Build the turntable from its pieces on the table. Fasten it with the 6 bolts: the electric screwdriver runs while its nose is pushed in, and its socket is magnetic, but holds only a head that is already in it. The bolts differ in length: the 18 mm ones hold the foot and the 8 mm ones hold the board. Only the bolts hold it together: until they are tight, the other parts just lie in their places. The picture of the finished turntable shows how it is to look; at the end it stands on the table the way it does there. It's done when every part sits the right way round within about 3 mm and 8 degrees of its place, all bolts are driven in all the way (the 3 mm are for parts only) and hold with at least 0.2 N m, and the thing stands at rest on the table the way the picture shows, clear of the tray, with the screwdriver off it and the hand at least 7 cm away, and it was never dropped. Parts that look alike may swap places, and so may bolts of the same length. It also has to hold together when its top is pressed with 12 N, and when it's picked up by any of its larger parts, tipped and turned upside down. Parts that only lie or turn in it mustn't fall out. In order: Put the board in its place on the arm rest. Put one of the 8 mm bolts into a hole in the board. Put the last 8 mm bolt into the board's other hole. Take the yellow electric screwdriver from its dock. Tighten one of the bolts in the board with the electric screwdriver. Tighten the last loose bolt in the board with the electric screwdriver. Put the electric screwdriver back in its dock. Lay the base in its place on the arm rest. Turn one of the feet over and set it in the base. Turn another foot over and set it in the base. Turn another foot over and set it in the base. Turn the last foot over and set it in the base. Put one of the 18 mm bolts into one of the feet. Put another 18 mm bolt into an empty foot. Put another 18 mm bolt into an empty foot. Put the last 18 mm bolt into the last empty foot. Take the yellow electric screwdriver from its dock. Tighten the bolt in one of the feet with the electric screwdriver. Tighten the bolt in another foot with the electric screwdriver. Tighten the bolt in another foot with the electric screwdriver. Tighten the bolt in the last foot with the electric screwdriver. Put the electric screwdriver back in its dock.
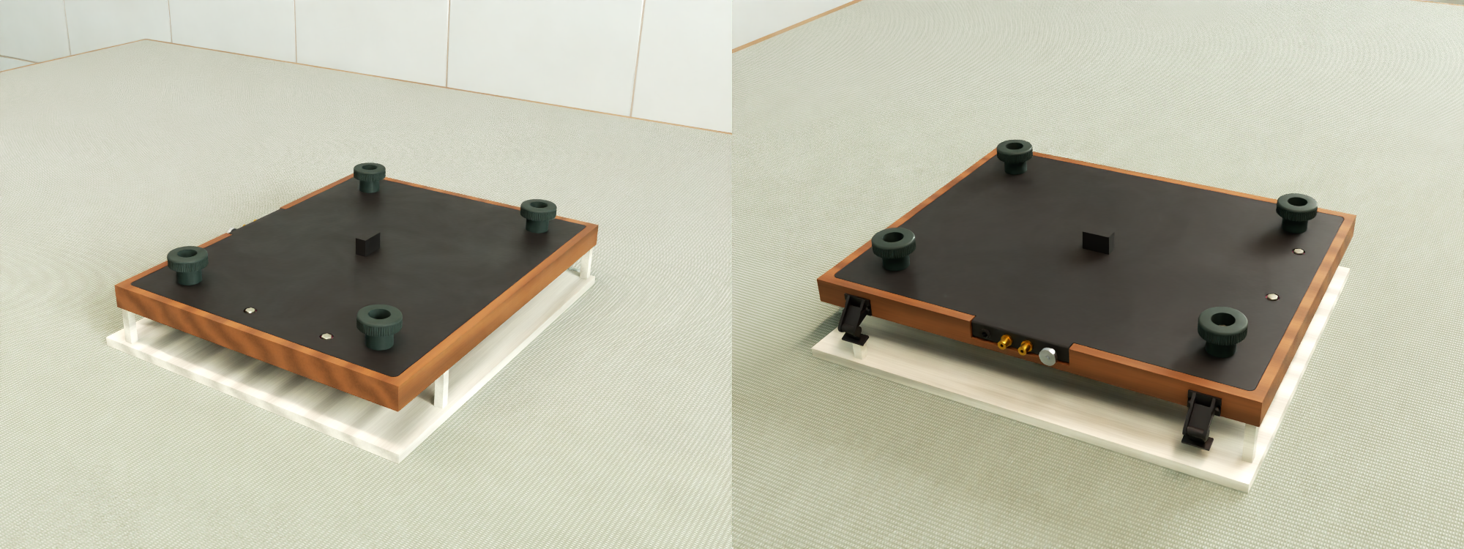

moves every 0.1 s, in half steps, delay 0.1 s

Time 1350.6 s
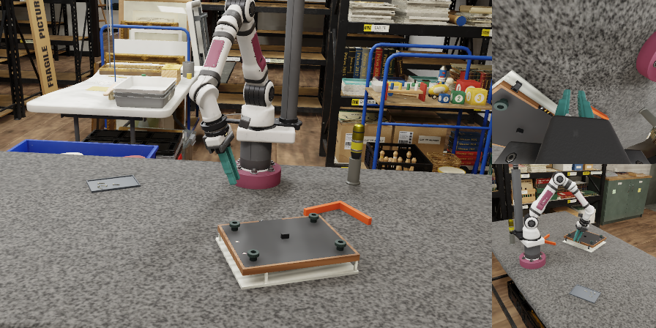C519 R495626575534594511539475589013

R450498524507530509503
R450498524508530507500
R444498528508534507500
R439500530507536509495
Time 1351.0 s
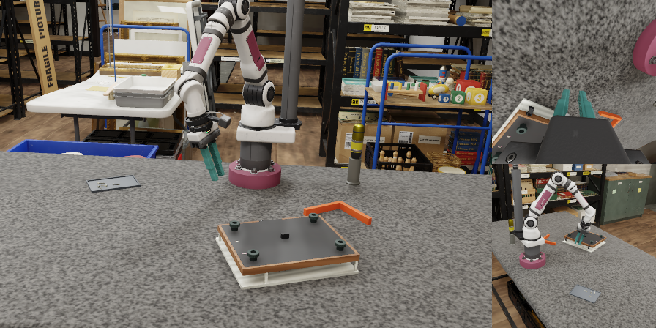C519 R484626581531595508560474575016

R439502532507536509500
R439502532507536509500
R440502533507536509500
R441504531508536507500
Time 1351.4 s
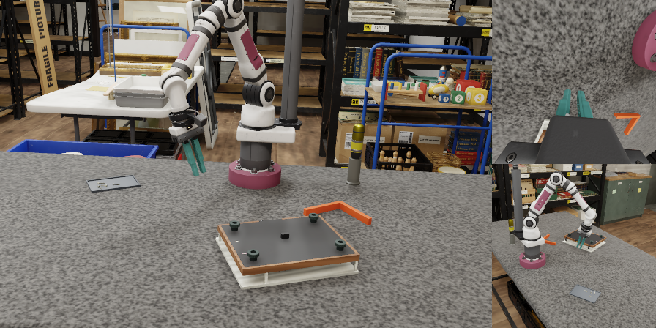C519 R471626588528596504580475555011

R440506529508538507500
R439508526508538507500
R438508528508536507500
R437508530508536507500
